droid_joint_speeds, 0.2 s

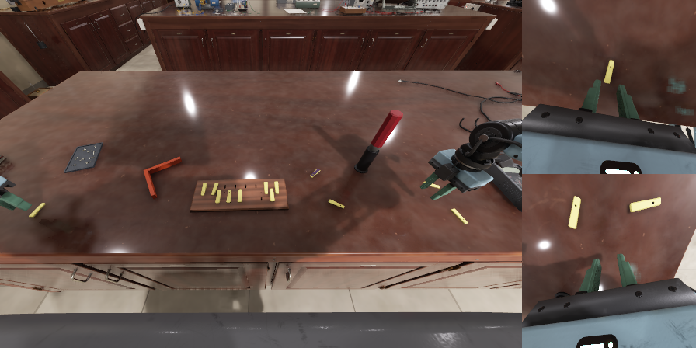R joints 132 67 -121 80 -81 71 88, 517 -525 53, 0 1 -100, -98 -21 0, 30. L joints 114 72 -99 50 -82 78 -25, 467 701 54, 0 0 -100, -5 -100 0, 30. Torso joints 368. Base. Head 0 50. Camera 205 0 505, 64 0 -77, 0 -100 0

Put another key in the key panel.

[-0.28, -0.40, 0.09, -1.09, 0.43, 0.02, 0.46, 0.73, 0.00, 0.01, 0.00, 0.02, 0.00, 0.00, 0.01, 0.73, 0.003, 0.000, 0.000, 0.00, 0.00, 0.00]
